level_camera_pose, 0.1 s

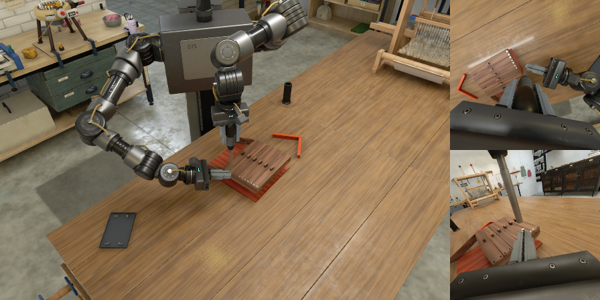R -15 879 861, 97 18 17, 17 1 -98, 2. L -1 713 864, 0 100 0, -98 0 -17, 35. Base. Camera 1008, -2 66 75, 100 3 0
R496720465597518517517501402002 L500678466500600500402500483035 B500500500

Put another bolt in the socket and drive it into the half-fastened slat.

R496720462598509517517500402000 L498678464500600500402500483025
